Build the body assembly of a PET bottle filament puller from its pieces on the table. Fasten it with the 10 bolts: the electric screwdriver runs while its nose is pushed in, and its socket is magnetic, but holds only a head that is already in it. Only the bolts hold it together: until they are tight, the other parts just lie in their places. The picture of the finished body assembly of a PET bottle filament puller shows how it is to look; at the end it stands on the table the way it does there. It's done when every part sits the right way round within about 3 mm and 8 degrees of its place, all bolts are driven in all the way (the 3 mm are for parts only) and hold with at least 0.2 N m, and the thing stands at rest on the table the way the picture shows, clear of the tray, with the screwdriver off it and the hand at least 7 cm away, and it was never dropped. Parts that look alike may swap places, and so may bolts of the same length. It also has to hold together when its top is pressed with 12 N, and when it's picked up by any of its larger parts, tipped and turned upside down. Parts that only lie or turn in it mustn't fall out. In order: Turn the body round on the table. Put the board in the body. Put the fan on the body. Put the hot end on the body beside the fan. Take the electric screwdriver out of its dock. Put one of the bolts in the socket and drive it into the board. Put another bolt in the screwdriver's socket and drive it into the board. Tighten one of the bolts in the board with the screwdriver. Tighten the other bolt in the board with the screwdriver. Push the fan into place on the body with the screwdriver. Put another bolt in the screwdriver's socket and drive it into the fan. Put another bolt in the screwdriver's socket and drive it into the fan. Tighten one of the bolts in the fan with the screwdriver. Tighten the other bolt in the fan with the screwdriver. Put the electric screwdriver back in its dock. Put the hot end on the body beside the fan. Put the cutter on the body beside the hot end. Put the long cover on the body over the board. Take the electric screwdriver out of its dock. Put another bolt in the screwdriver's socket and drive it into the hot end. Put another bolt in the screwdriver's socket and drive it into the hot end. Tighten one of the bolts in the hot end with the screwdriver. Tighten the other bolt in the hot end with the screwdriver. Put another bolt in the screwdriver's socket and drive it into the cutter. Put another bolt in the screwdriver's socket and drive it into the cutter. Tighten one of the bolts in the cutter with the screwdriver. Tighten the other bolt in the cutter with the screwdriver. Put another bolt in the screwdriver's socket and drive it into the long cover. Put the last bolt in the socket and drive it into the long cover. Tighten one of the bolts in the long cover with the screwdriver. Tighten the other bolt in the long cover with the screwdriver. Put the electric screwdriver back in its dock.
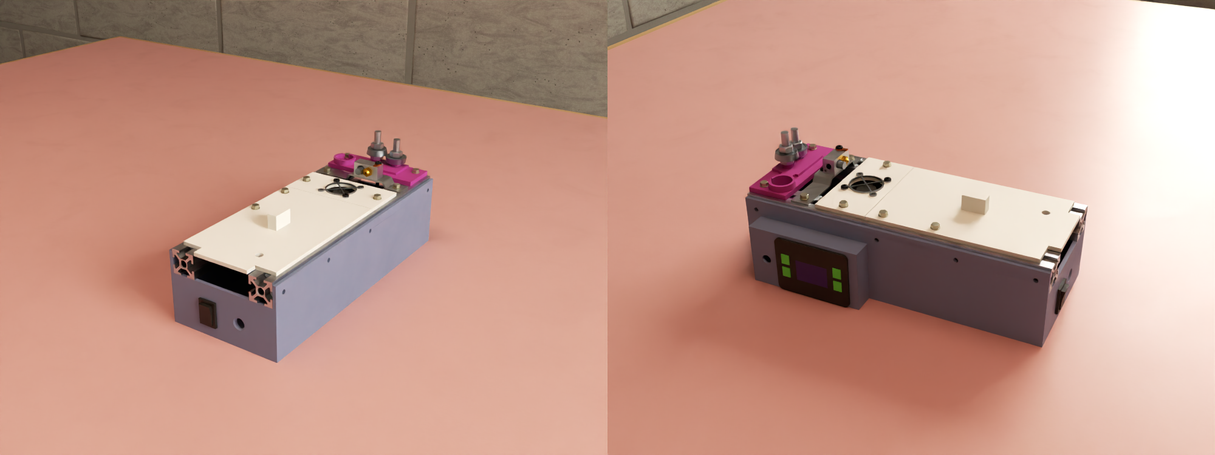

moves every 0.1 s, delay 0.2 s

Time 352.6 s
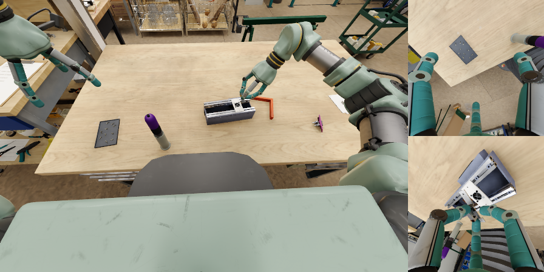C561 R550610366458590490547513413022t500480647i514508645m482511646e614564312 L405565330500600500600500506142t500582647i571459647m429459647e370522271

R508512499504490500500
R504513499
R502509499 L500499499
R501503499501500500500
hold
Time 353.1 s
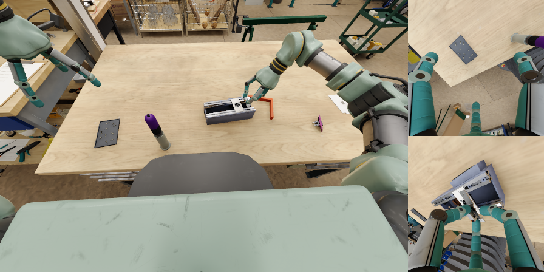C561 R554616366459591490561519423022t500480647i514508645m482511646e615566311 L405565330500600500600500506142t500582647i571459647m429459647e370522271

hold
hold
hold
hold
hold
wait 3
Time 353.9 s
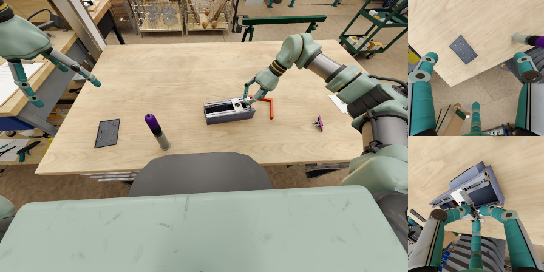C561 R555616366459591491561520423022t500480647i514508645m482511646e616566311 L405565330500600500600500506142t500582647i571459647m429459647e370522271

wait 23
R500501499500500502500
R500504500500500505500
R501509500500500507500
R501512500
R501513499500500503500
R500510499
R500506499
